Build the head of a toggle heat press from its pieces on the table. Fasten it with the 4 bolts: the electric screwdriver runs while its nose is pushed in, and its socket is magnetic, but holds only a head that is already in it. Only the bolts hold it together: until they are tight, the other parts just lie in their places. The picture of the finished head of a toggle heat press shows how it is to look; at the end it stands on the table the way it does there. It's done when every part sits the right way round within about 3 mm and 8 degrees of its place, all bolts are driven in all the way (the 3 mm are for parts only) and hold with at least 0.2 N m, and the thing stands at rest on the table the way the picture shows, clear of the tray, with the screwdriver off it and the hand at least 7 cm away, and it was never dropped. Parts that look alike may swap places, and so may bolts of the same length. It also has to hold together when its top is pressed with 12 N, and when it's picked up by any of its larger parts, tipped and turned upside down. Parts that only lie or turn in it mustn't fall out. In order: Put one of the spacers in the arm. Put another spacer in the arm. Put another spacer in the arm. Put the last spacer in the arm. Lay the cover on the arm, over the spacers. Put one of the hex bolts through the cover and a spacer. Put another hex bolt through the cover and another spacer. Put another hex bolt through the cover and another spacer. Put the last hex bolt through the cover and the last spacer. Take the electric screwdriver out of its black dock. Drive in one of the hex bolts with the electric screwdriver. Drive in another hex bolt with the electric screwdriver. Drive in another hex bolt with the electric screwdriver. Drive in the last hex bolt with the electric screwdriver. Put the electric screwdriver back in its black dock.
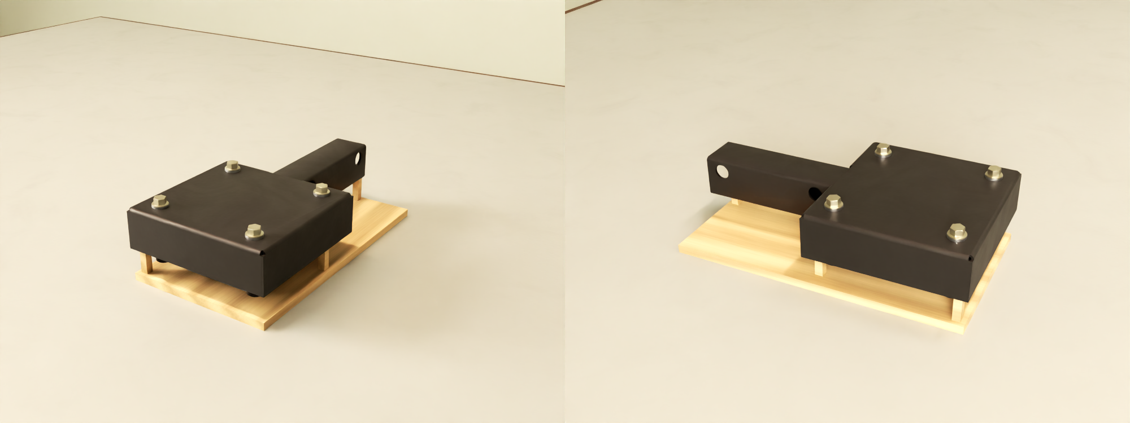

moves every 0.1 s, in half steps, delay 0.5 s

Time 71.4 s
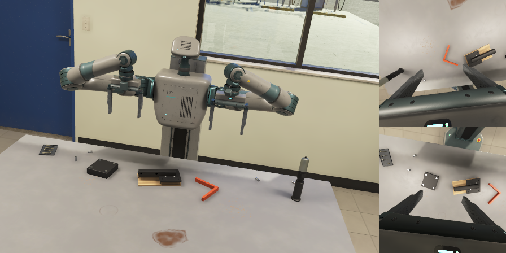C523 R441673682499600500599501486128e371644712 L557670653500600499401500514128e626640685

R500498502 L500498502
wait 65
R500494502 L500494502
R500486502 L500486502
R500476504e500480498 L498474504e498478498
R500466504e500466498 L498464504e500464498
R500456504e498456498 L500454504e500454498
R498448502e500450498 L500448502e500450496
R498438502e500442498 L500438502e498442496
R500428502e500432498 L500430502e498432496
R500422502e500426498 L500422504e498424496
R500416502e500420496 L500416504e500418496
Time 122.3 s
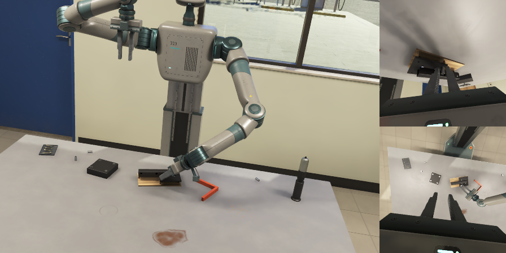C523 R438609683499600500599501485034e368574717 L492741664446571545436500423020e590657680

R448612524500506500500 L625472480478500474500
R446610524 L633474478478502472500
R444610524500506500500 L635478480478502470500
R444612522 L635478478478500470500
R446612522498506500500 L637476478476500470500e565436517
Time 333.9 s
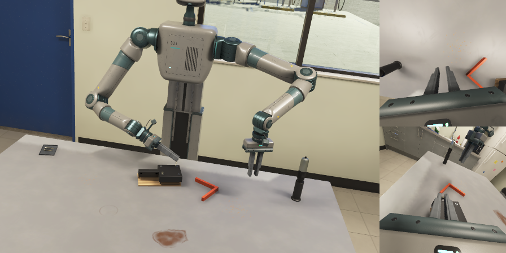C523 R508728688587543474484474405010e390691766 L594718646500600500403500475020e648615702

R498498502500500502500
hold
hold
hold
hold
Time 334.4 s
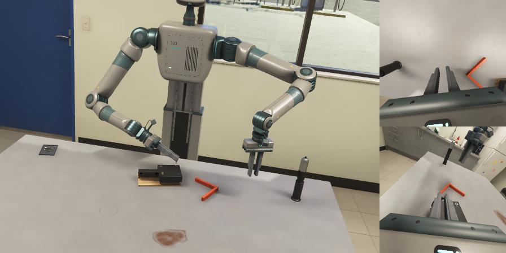C523 R508728688587542474484474405010e390691765 L594718646500600500403500475020e648615702

hold
hold
hold
hold
hold
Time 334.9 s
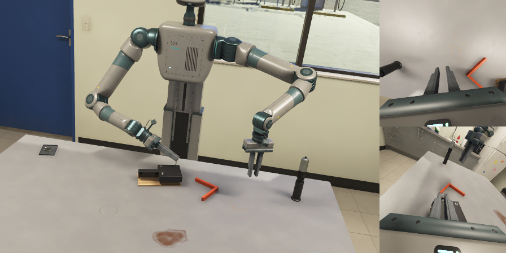C523 R508728688587543474485474405010e390691765 L594719646500600500403500475020e648615702

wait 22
R498500502498500502500
R498498502
hold
R498500500500500500500
R498504500
R498506502
R498506502
R498502500
R498500500
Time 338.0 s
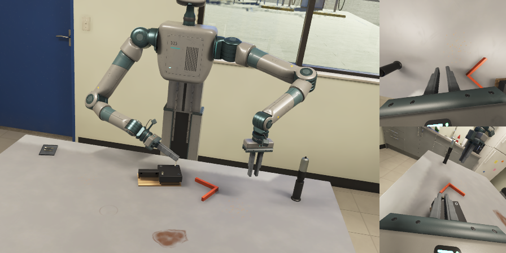C523 R508728688586544474485474405010e390691765 L594719646500600500403500475020e648615702

R498504500
hold
R500500500
hold
R500502500
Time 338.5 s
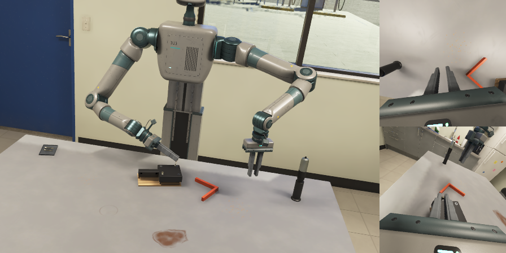C523 R508728688587543474484474405010e390691765 L594719646500600500403500475020e648615702

R500502502
R500498504
hold
R500502504
R498502504
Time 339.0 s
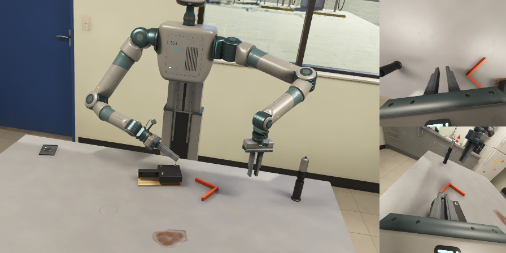C523 R508728687586543474485474405010e390691765 L594719646500600500403500475020e648615702

R498500504
R496498504
R496502504
hold
R496500502
R496500500
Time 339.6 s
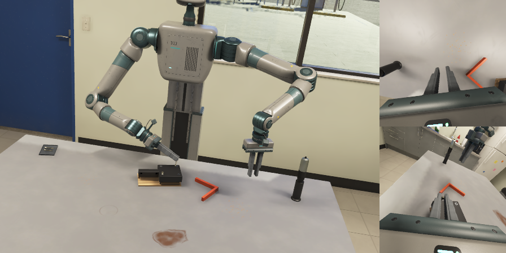C523 R508728687586543474485473405010e390691765 L594719646500600500403500475020e648615702

R496502500
R496504500
hold
hold
hold
hold
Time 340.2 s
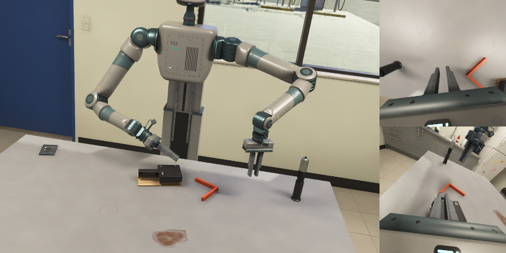C523 R508728688586543474485474405010e390691766 L594719646500600500403500475020e648615702

hold
Re508506503
hold
hold
hold
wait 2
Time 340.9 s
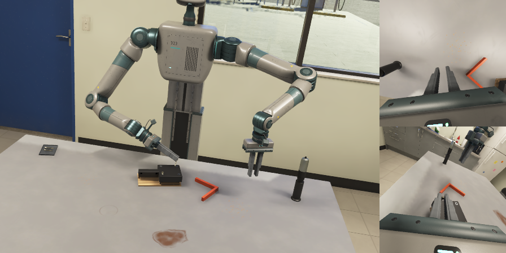C523 R508728688587543474485474405010e390691766 L594719646500600500403500475020e648615702

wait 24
R498502502
R498496500
R498492500
R498484500
R498478502
R498472504
R498472504
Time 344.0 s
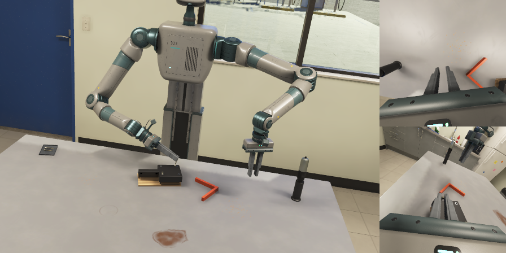C523 R508728688586543474484474405010e390691766 L594719646500600500403500475020e648615702

R496468502500500502500
R490464505502500504500
R477468508507500514500
R455482515512502525500
R429502521517504541500
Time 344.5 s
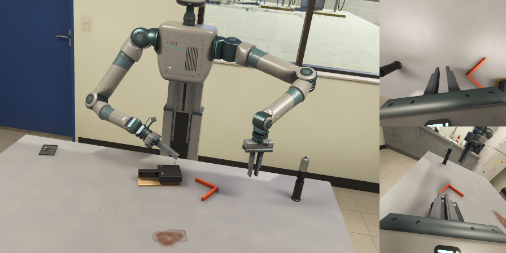C523 R508724688586544474485474405010e390691766 L594719646500600500403500475020e648615702

R404528525522506556500
R384544527527508566500
R372554530530510572500
R366556532530510574500
R364554534528512576500
